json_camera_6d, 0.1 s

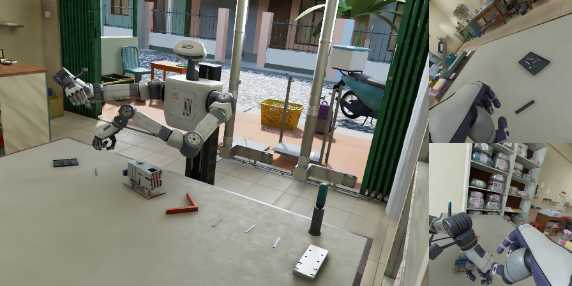R -574 -165 1704, 53 84 11, 31 -7 -95, 9, tips 15 29 124, 15 64 125, 6 44 74, -10 41 66, -21 39 59. L -513 38 1728, -10 94 33, 94 -2 35, 9, tips 18 -30 106, 18 -64 107, 6 -44 74, -9 -40 66, -21 -39 60. Base. Camera 778, 9 -94 -34
{"right": {"position": [-0.574, -0.165, 1.704], "rotation": [0.789, -0.536, 0.300, 0.313, -0.069, -0.947], "gripper": 0.009, "thumb": [0.015, 0.029, 0.124], "index": [0.015, 0.064, 0.125], "middle": [0.006, 0.044, 0.074], "ring": [-0.010, 0.041, 0.066], "little": [-0.021, 0.039, 0.059]}, "left": {"position": [-0.513, 0.038, 1.728], "rotation": [-0.335, -0.345, 0.877, 0.937, -0.022, 0.349], "gripper": 0.009, "thumb": [0.018, -0.030, 0.106], "index": [0.018, -0.064, 0.107], "middle": [0.006, -0.044, 0.074], "ring": [-0.009, -0.040, 0.066], "little": [-0.021, -0.039, 0.060]}, "base": [0.000, 0.000, 0.000]}

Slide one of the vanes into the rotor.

{"right": {"position": [-0.574, -0.165, 1.703], "rotation": [0.789, -0.536, 0.299, 0.312, -0.069, -0.947], "gripper": 0.010, "thumb": [0.015, 0.029, 0.125], "index": [0.016, 0.064, 0.125], "middle": [0.006, 0.043, 0.074], "ring": [-0.010, 0.041, 0.066], "little": [-0.021, 0.039, 0.059]}, "left": {"position": [-0.540, 0.079, 1.750], "rotation": [-0.336, -0.346, 0.876, 0.936, -0.016, 0.352], "gripper": 0.009, "thumb": [0.018, -0.030, 0.106], "index": [0.018, -0.064, 0.107], "middle": [0.006, -0.044, 0.074], "ring": [-0.009, -0.040, 0.067], "little": [-0.021, -0.039, 0.060]}, "base": [0.000, 0.000, 0.000]}
